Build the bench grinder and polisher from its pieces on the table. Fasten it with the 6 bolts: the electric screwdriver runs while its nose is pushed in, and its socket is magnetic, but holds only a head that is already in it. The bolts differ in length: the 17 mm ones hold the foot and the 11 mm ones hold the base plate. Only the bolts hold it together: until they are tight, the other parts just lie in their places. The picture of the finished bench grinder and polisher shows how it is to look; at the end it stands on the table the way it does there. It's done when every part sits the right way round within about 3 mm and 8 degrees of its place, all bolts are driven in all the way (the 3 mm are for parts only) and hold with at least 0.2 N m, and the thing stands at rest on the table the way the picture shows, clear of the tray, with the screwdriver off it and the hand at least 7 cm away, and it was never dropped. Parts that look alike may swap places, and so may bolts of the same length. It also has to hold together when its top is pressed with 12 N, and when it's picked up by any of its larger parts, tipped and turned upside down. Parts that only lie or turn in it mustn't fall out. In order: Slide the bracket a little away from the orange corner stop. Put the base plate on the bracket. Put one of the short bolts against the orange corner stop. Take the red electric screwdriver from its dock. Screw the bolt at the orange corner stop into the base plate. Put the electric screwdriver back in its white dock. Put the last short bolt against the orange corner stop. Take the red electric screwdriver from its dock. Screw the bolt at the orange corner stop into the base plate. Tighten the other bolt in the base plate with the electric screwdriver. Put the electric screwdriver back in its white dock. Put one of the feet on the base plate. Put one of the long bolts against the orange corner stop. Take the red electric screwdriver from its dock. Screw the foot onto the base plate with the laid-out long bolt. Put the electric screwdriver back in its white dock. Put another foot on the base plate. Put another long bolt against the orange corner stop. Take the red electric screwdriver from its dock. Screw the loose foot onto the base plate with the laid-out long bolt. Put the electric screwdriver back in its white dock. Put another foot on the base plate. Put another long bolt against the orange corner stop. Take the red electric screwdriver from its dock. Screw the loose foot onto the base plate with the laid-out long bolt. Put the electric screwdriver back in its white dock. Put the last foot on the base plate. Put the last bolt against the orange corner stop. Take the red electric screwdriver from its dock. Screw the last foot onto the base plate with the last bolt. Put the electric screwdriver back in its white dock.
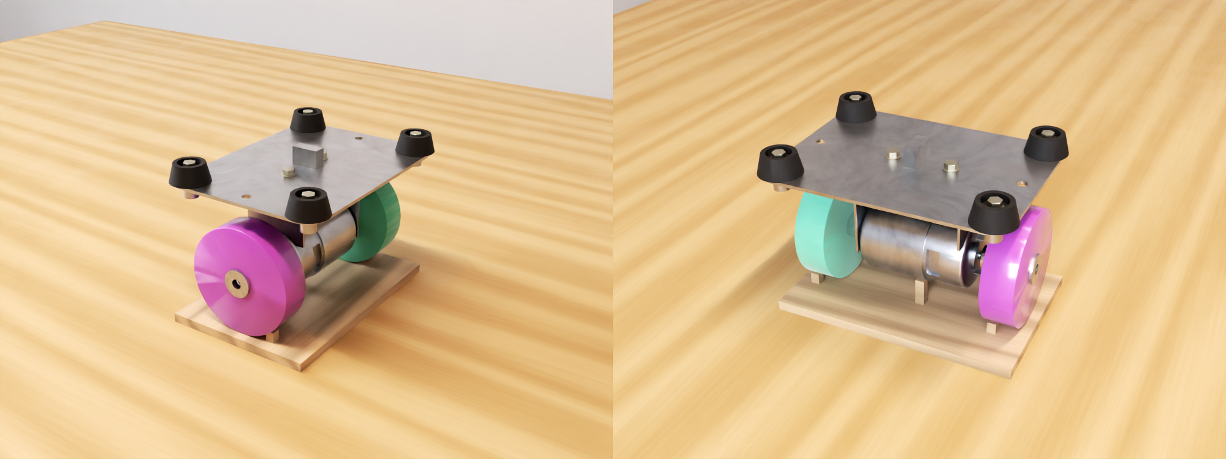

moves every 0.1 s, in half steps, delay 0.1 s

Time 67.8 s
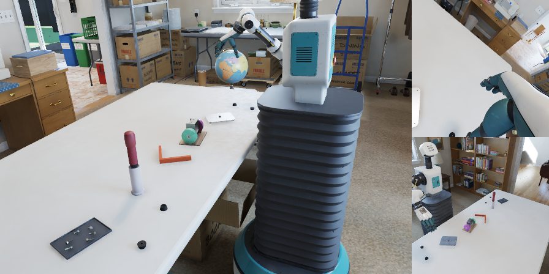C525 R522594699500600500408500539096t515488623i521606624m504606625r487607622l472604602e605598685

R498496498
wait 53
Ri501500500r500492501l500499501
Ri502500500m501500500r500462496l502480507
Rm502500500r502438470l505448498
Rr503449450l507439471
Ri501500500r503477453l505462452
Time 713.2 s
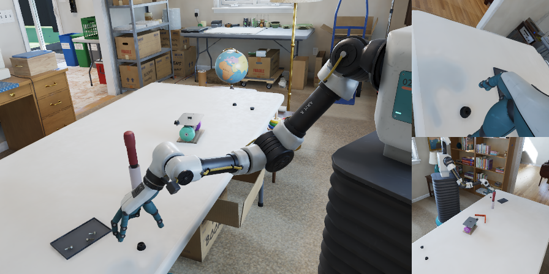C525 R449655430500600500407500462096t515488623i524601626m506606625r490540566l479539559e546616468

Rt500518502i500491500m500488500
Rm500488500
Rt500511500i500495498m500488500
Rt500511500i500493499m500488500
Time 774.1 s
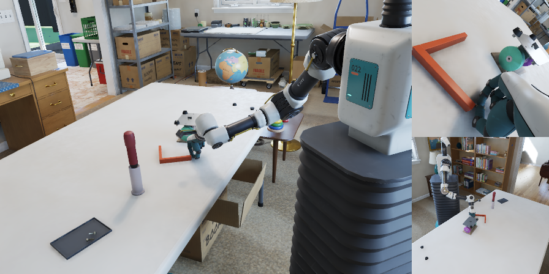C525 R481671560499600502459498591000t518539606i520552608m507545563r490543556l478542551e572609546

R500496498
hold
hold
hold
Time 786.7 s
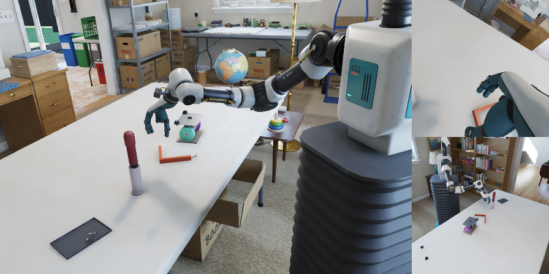C525 R448624530498599487412504547064t515507625i524586626m506586626r490540566l479539559e546600542

R457434438501452506500
R462436435503452507500
R467438432505450507500
R471446433507450507500
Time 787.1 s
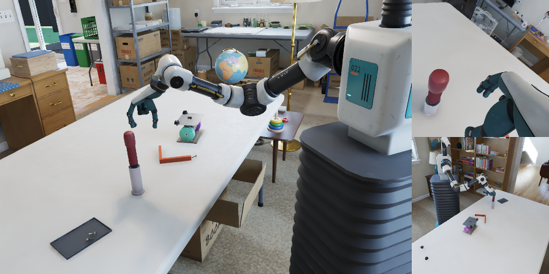C525 R439611517498599488401500513064t515507625i524586626m506586626r490540566l479539559e536599532

R473450433507450507500
R478460436505452507500
R485470442505454507500
R490488451505462507500
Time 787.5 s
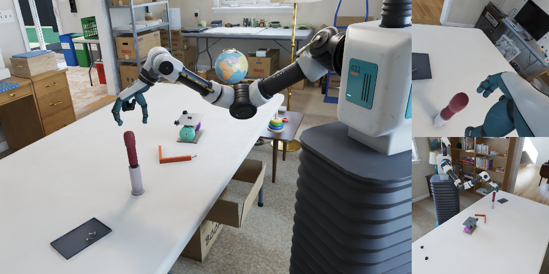C525 R434603504497600492402496478064t515507625i524586626m506586626r490540566l479539559e527596521

R494506460505470505500
R497528475504482503500
R501546486502490502500
R503558495
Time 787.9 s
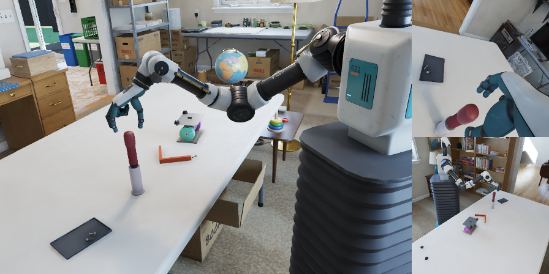C525 R432609498496600494407494463064t515507625i524586626m506586626r490540566l479539559e527598517

R504564499
R504558499
R504548499
R502534498
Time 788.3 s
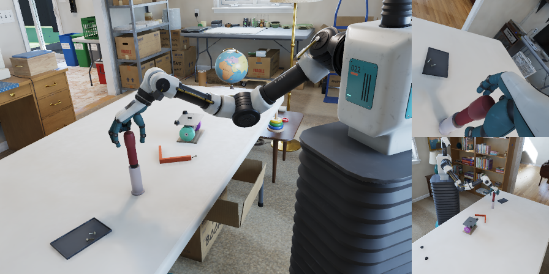C525 R432622498496600494407494463064t515507625i524586626m506586626r490540566l479539559e531603517

R502522498
R504510499
hold
hold
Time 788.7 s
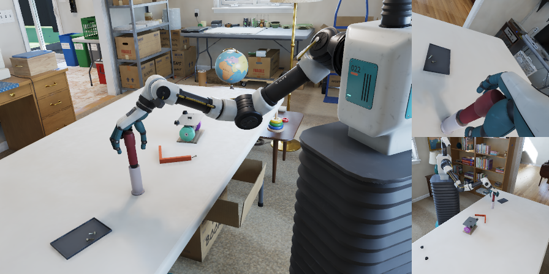C525 R432626498496600494407494463064t515507625i524586626m506586626r490540566l479539559e532604517

hold
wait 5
R504498499
R506500499498500502500
R508502502
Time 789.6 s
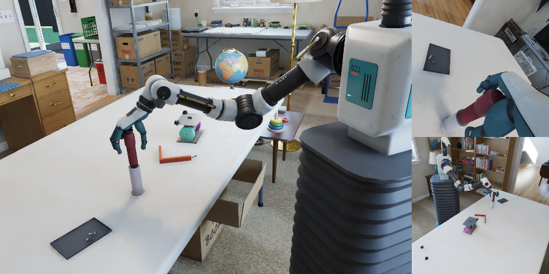C525 R433626498496600493407493463064t515507625i524586626m506586626r490540566l479539559e532604518

R506504501
R504504499
R502504498
R502504498
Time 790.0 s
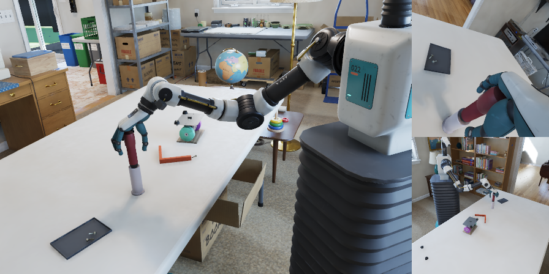C525 R433627498495600493407493463064t515507625i524586626m506586626r490540566l479539559e533605518

R502504498
R502504498
R502504498
R502502498
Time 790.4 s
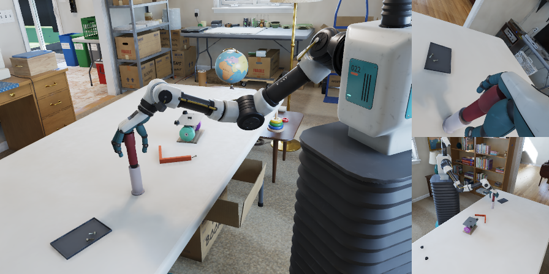C525 R433629498495600493407493463064t515507625i524586626m506586626r490540566l479539559e534605518

R502502498
R502504498
R502496498
hold
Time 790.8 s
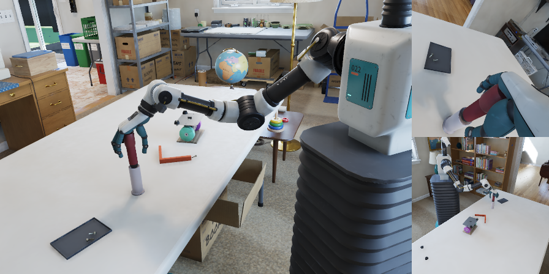C525 R433629498495600493407493463064t515507625i524586626m506586626r490540566l479539559e533605518

hold
hold
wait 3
Rt500502500i500497500m500496500
Rt500511500i500489500m500488500
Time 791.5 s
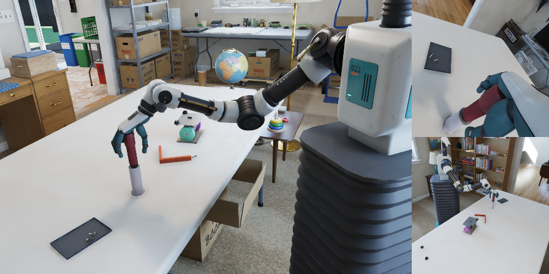C525 R433629498495600493407493463063t515507625i524585626m506585626r490540566l479539559e533605518

Ri500488500m500488500
Rt500510500i500490500m500494500
Rt500503500m500496500
Rt500503500
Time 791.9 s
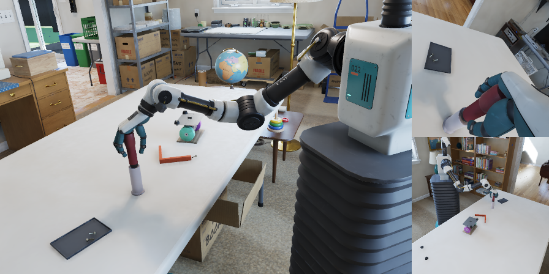C525 R433629498495600493407493463039t515519625i524572626m506573626r490540566l479539559e533605518

Rt500501499i500498499m500498499
Rt501508498i499496499m500496498r500500499l500500499
Rt501513498i499494499m500494498r500500497l500500497
Rt501513498i499494499m500494499l501500497
Rt499498501i500502501m500502501r500500501l500500502
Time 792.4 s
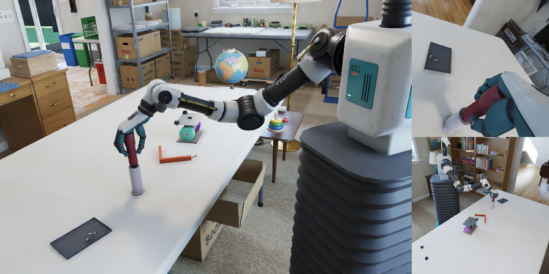C525 R433629498495600493407493463027t516527624i523568625m506570625r490540565l479539558e533605518

Rt500501500i501500500m500499500l500500502
Rt500509498i500495499m500495499r500501499l500501500
Rt501518495i499491498m500491497r500500497l501500497
Rr500500497l501500497
Rt501518495i499491498m500490497r500500497l500500498
Rr500500497l500500498
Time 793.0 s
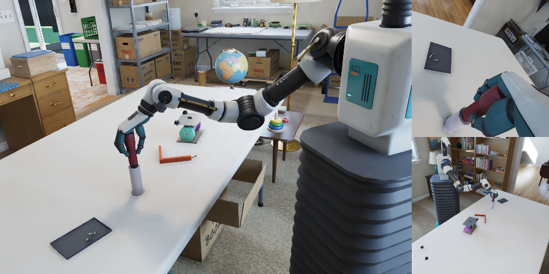C525 R433629498495600493407493463023t516529624i524566625m506568625r490540562l479539556e533605518

Rt501518494m500490497r500500497l500500498
Rr500500497l500501498
Rl500501498
Rr500501498l500501498
hold
